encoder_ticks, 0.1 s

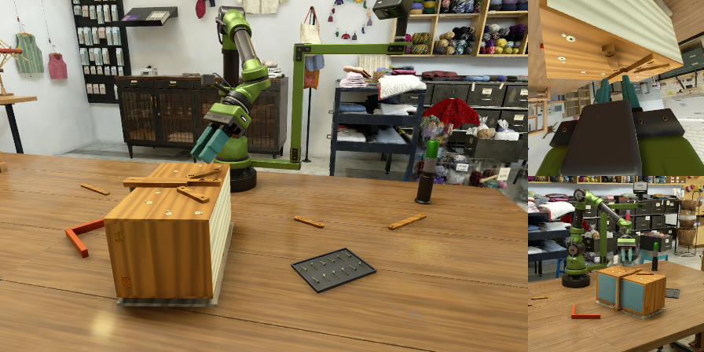R joints -34 2 -5 123 -73 57 -94, 397 59 218, 58 -41 -70, 58 81 0, 24. Camera 1021 324 400, -93 -19 -33, -21 98 1
1666,2070,1991,3443,1220,2699,980,24

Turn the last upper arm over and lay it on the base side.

1665,2071,1992,3441,1221,2702,977,50
